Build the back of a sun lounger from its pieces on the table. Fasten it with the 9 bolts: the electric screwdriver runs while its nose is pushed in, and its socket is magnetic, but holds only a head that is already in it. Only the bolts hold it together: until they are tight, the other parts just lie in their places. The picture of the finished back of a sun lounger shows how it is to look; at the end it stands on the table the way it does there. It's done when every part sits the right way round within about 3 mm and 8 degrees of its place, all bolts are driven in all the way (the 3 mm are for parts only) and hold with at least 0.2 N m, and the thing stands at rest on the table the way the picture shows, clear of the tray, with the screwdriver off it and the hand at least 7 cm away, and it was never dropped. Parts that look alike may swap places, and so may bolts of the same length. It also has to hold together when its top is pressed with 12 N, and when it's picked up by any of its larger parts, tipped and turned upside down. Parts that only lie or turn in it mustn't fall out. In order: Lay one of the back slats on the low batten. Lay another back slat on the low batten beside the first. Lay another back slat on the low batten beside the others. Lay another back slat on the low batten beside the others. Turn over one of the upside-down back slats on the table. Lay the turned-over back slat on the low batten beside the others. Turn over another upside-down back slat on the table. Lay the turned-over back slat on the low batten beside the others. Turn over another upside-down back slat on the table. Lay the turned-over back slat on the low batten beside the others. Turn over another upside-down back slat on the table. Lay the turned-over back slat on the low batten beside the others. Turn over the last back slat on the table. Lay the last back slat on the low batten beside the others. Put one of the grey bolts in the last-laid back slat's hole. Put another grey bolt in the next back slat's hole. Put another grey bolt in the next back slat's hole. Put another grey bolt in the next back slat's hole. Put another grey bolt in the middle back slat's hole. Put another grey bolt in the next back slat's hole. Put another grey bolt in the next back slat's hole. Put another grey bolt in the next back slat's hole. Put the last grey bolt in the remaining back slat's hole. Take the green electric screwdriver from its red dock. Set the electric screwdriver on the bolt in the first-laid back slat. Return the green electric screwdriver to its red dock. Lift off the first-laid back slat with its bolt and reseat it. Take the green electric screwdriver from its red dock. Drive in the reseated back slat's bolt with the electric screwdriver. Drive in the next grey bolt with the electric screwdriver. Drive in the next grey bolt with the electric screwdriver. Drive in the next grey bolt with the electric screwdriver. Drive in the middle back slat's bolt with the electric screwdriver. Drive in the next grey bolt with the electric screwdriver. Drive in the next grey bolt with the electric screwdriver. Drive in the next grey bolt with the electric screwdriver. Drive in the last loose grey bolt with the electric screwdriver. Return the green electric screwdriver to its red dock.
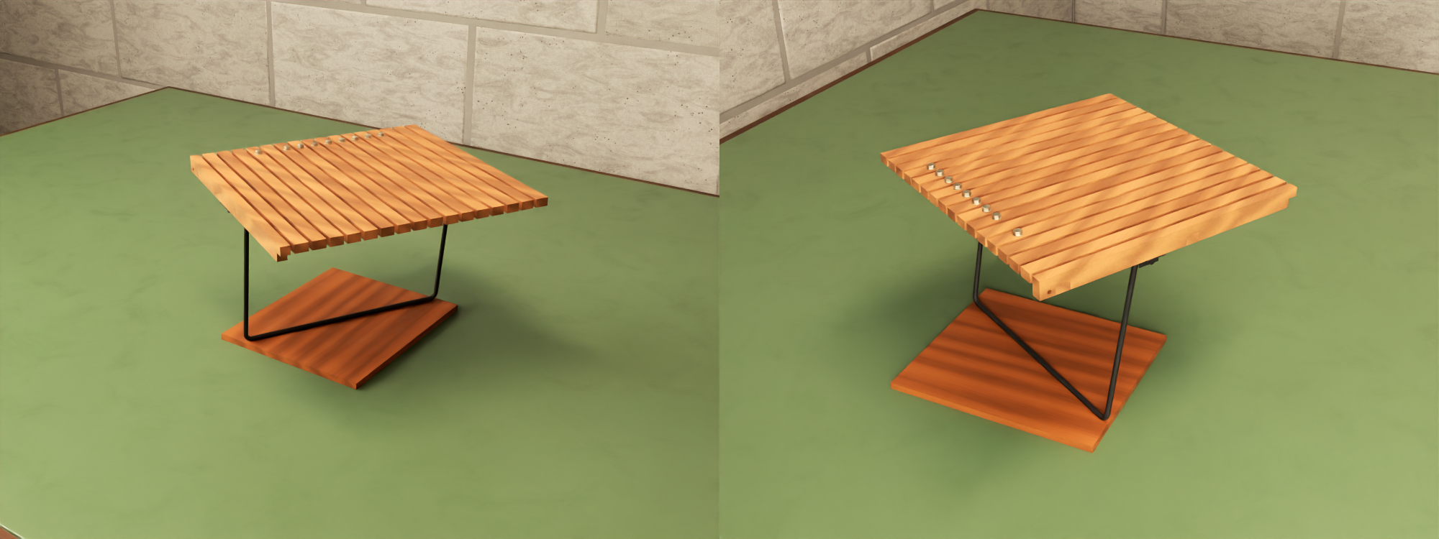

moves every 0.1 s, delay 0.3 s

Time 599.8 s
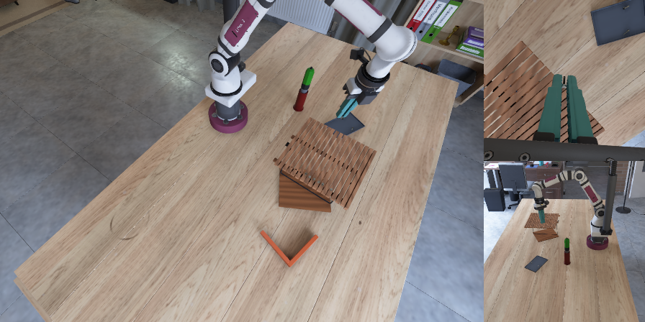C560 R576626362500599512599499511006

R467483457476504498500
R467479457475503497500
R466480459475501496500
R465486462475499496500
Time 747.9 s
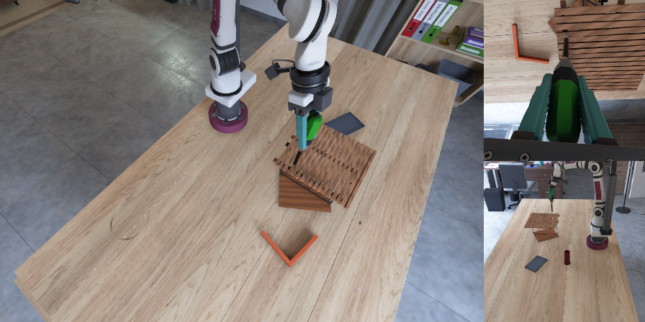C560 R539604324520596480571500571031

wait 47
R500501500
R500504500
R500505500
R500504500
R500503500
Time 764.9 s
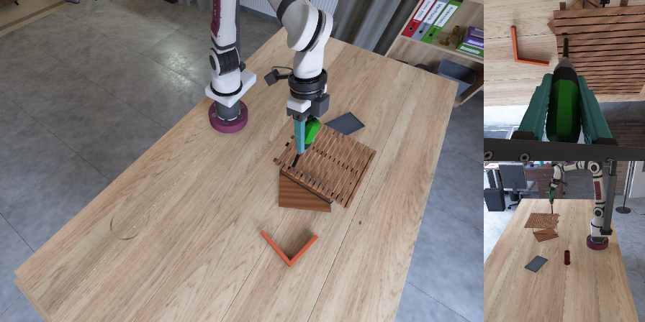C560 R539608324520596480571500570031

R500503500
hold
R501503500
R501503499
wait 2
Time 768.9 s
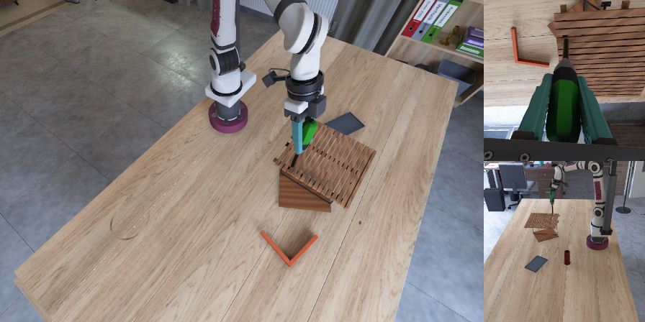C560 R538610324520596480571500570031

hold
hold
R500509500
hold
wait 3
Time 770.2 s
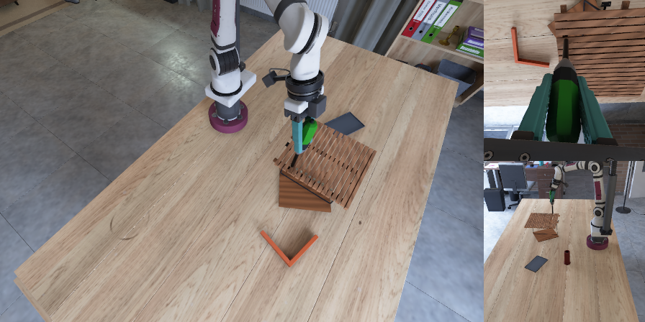C560 R538610324520596480571500570031

hold
hold
hold
hold
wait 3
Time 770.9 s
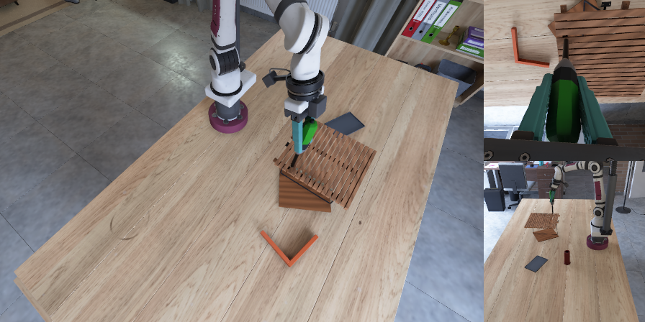C560 R538610324520596479571500570031

hold
hold
hold
hold
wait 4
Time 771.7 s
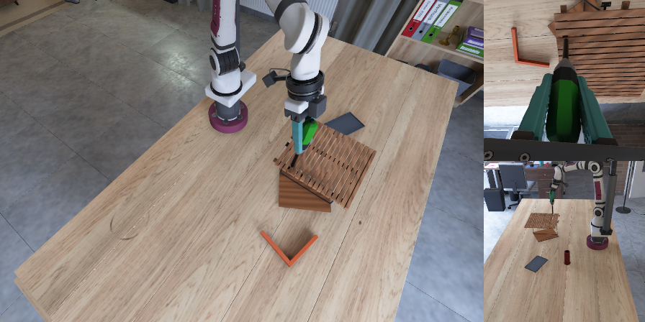C560 R538610324520596479571500570031

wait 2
R500508500
R500505500
R500503500
R500500500
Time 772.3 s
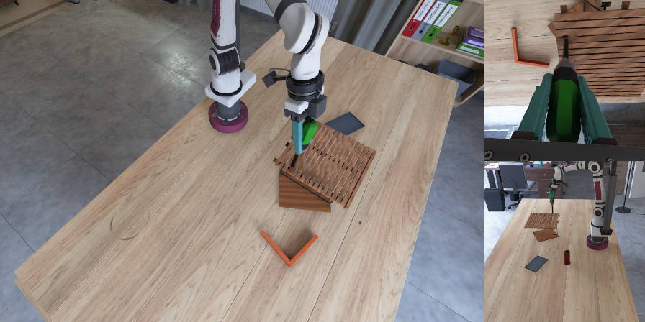C560 R538610324520596480571500570031

R500498500
R500498500
R500499500
R501499500
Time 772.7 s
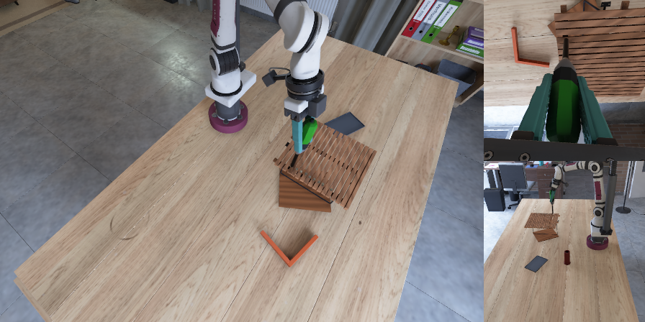C560 R538609324520596480571500570031

R501500500
hold
R500501500
R500503500
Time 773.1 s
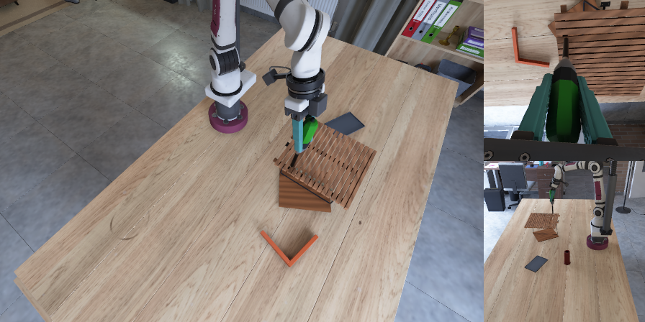C560 R538608324520596480571500570031

R501504500
R501505500
R500505500
R500505500
hold
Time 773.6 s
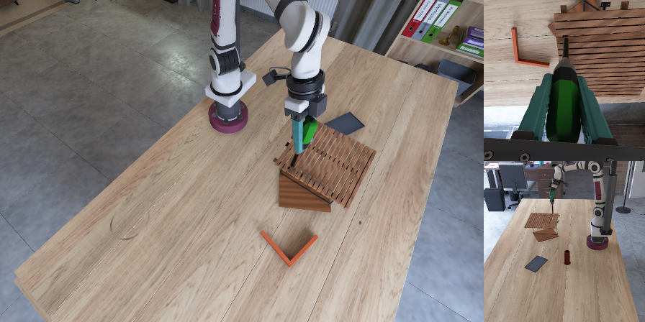C560 R538609324520596480571500570031

hold
hold
R501505500
hold
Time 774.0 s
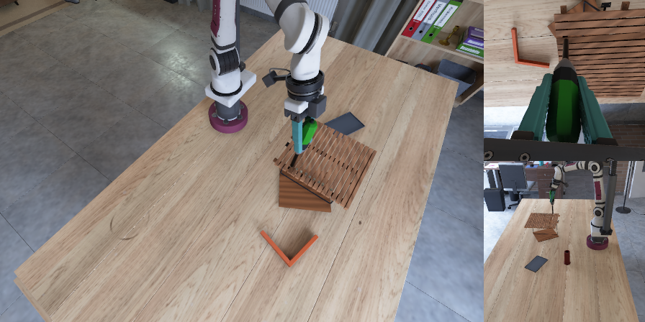C560 R538610324520596480571500570031

hold
hold
R500505500
hold
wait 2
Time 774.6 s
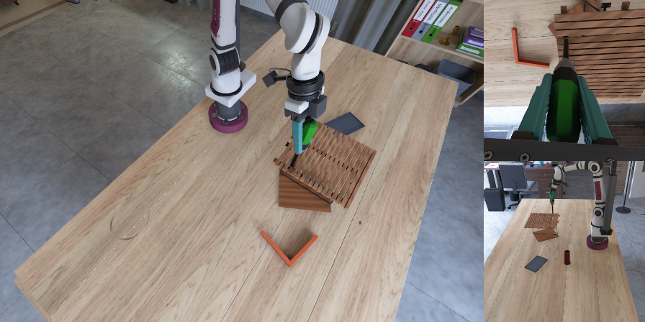C560 R538610324519596480571501570031

R501506500
hold
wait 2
R501507500
hold
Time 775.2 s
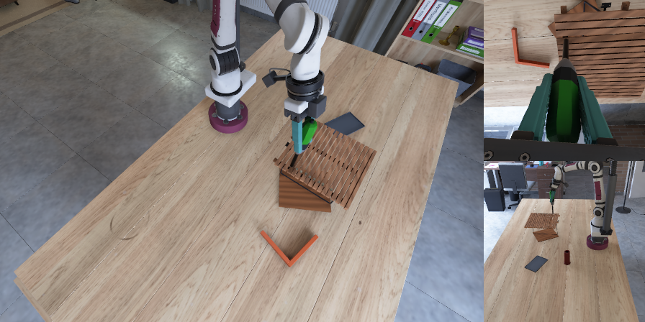C560 R538610324519596480571501570031

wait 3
R502507500
hold
R502508500
hold
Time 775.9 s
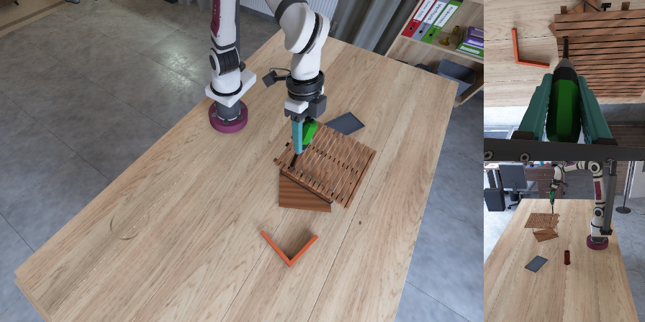C560 R538610324519596480571501570031

R501509499
hold
hold
hold
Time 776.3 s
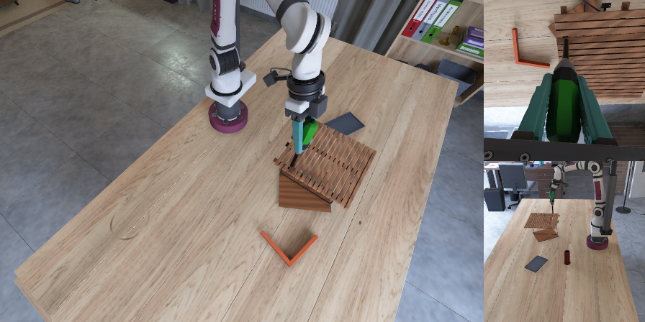C560 R538610324519596480571501570031

hold
hold
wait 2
R500510501
hold
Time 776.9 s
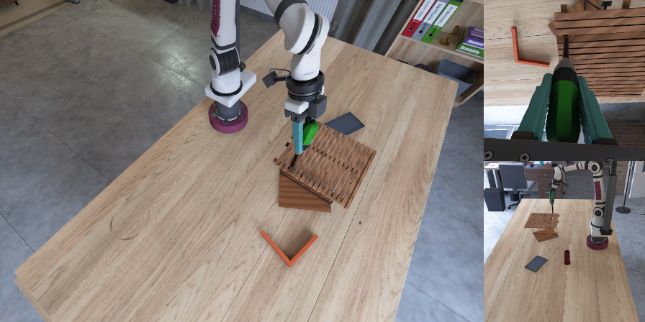C560 R538610324520596479571501570031

hold
hold
hold
hold
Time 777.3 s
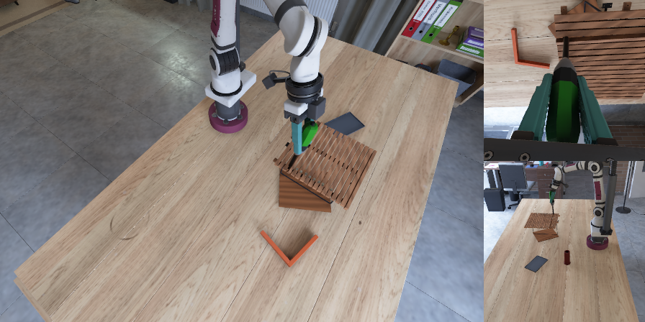C560 R538611324519596479571501570031

hold
hold
hold
hold
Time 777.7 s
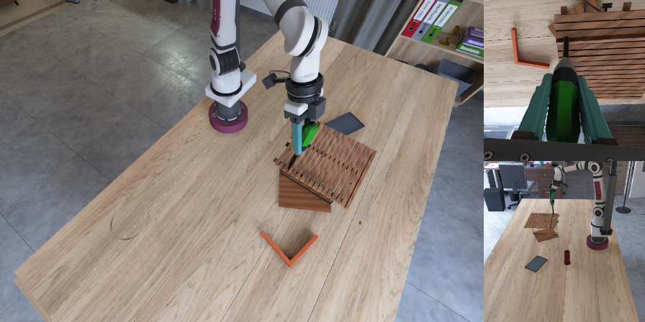C560 R538611324519596479571501570031

hold
hold
hold
hold
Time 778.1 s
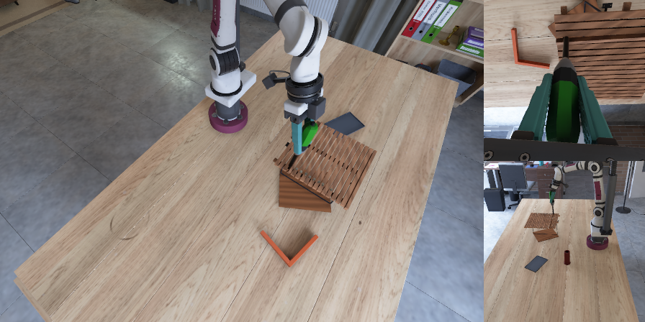C560 R538611324519596479571501570031

hold
hold
hold
hold
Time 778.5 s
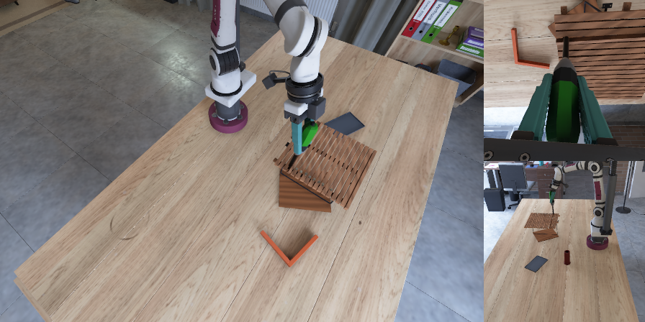C560 R538611324519596479571501570031

hold
hold
hold
hold
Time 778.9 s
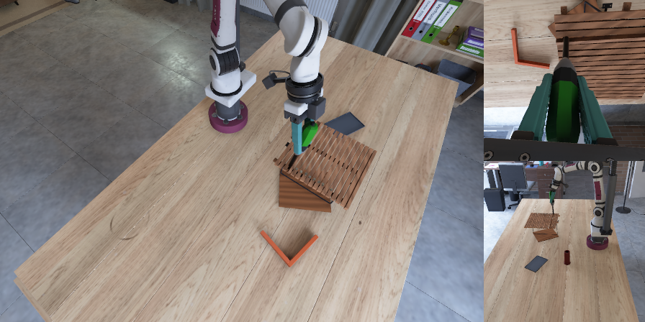C560 R538611324519596479571501570031

hold
hold
hold
hold
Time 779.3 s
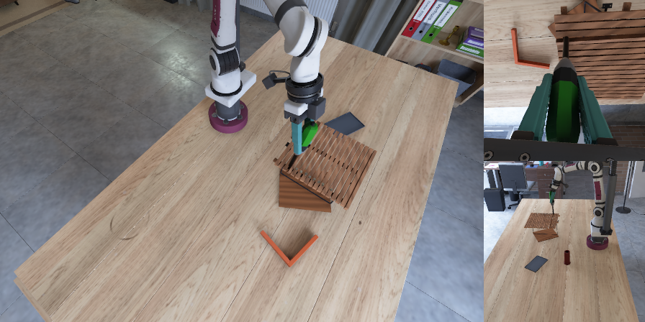C560 R538611324519596479571501570031

hold
hold
hold
hold
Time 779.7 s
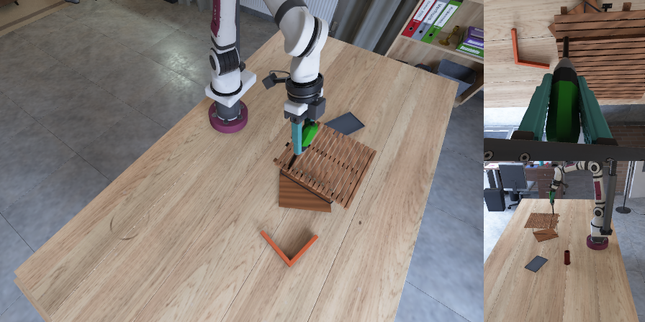C560 R538611324519596480571501570031

hold
R501501500
R502498499
R502495499
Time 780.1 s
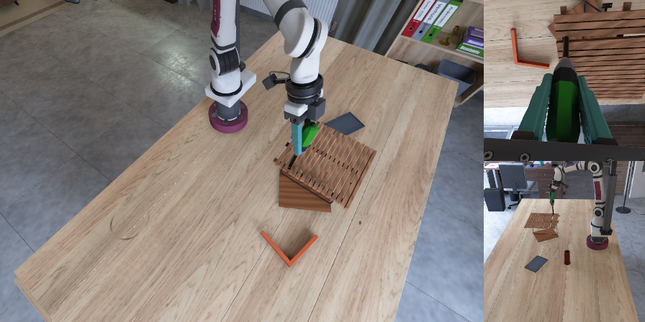C560 R538611324519596480571501570031

R502494500
R502493500
R501494500
R500495500
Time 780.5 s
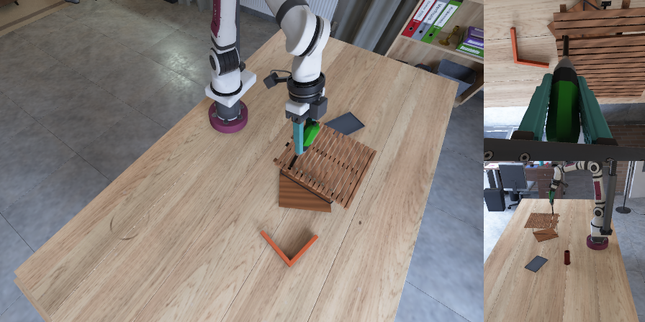C560 R539610324520596480571500570031

R500494500
R500492500
R499490499
R499491499
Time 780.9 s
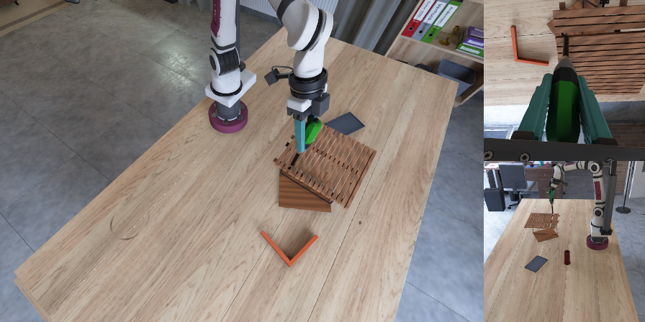C560 R539608324520596480571500570031

hold
hold
hold
hold
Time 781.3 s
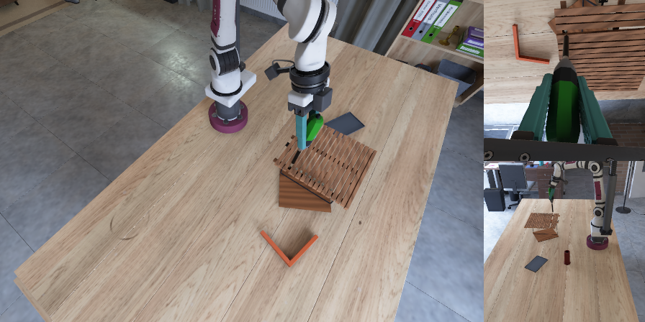C560 R539605324520596480571500570031

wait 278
R502495502500499500500
R504485505500496500500
R511483513500490501500
R523492526500481501500
R530500536500474501500
R529502542500470501500
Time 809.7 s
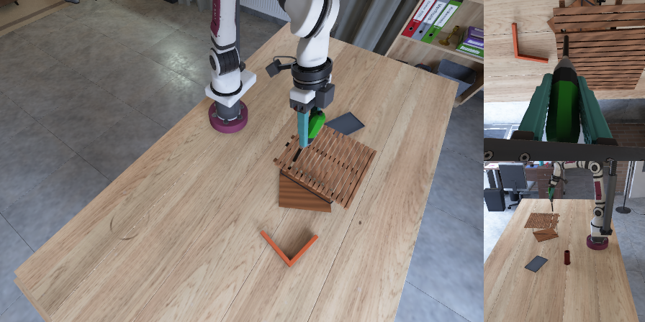C560 R540602325520596480569500572031

R527503546500469500500
R524503548500469500500
R521504550500469500500
R519504552500468500500
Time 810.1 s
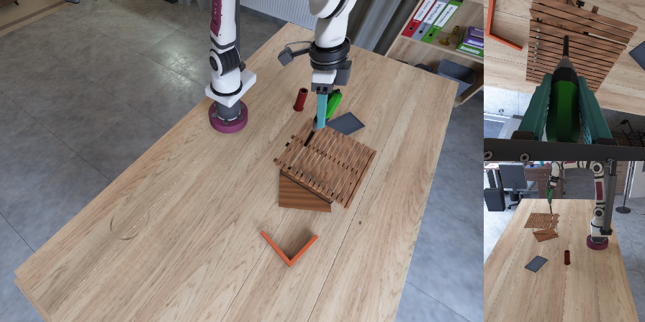C560 R551600339524596487540502592031

R516504553500467500500
R510504554501467499500
R506504555501467499500
R504504555500467498500
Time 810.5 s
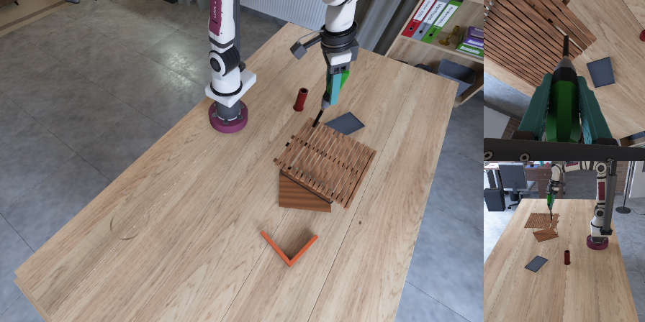C560 R560602358526596496499504600031

R503507554501466499500
R503509554502464499500
R503512553502464500500
R504514552503464501500
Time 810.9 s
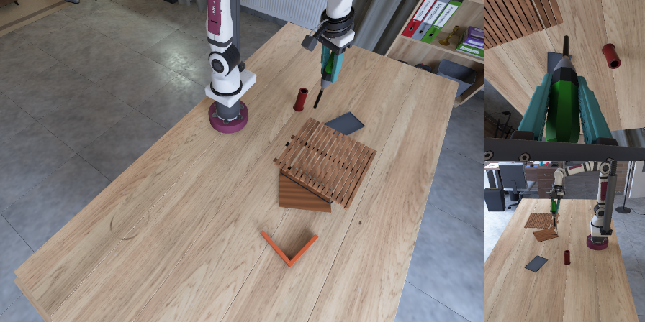C560 R564604384526596510447506584031

R503516551504465501500
R501518550505466502500
R499522543504471502500
R499525529503480501500
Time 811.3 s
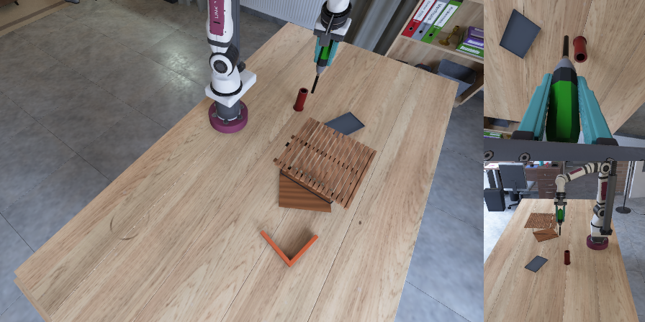C560 R566610408516596523411504545031

R499529516502488500500
R499533507
R499535502
R500536499
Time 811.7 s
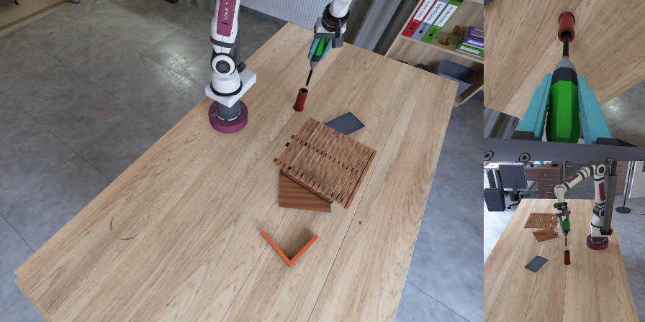C560 R566618425502595531400500507031

R501535498
R501530498
R500524498
R500517499500500500500
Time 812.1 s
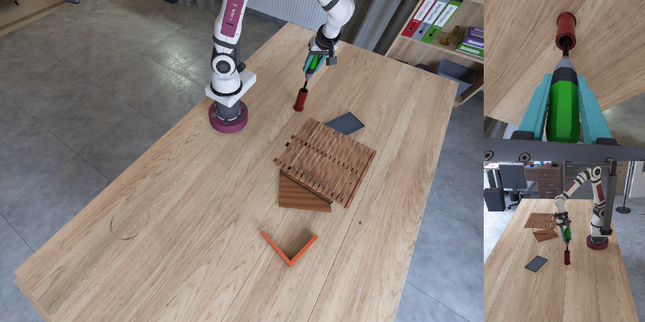C560 R566635428500595532400500499031

R500513500
R499511500
R499510499
R499507500
